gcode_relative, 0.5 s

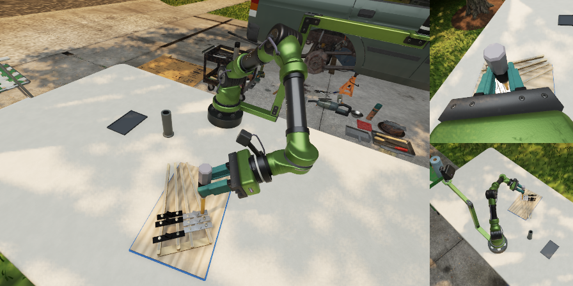R 485 159 172, 41 -76 -51, -88 -48 0, 29. Camera 721 275 562, -66 -29 -69, -47 88 8

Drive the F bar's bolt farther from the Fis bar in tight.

G91 G1 X-1.4 Y7.0 Z16.8 A1.7 B-4.2 C-0.2 S0.4
